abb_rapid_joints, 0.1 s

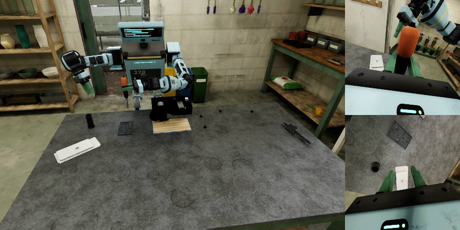R joints 130 46 -75 64 -78 93 -115, 646 -333 1050, 20 35 -91, 65 65 39, 45. L joints 100 15 -65 82 -59 25 -52, 596 -141 1042, 18 -98 0, -98 -18 0, 29. Torso joints 350. Base. Camera 1807 31 1593, -84 10 -54, 12 99 0
T_ROB_R: MoveAbsJ [129.9,45.6,-75.2,64.2,-78.0,93.2,-114.5], vmax, fine, tool0;
T_ROB_R: g_MoveTo 44.6;
T_ROB_L: MoveAbsJ [99.7,14.5,-65.0,82.4,-59.5,24.7,-51.5], vmax, fine, tool0;
T_ROB_L: g_MoveTo 29.3;
Set_torso [350.4];
Set_base [0.0,0.0,0.0];

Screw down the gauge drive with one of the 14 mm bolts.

T_ROB_R: MoveAbsJ [129.9,45.6,-75.2,64.0,-77.9,93.2,-114.7], vmax, fine, tool0;
T_ROB_L: MoveAbsJ [99.7,14.4,-65.0,82.2,-59.5,24.8,-51.6], vmax, fine, tool0;
T_ROB_L: g_MoveTo 0.2;
Set_base [-0.8,17.6,0.0];
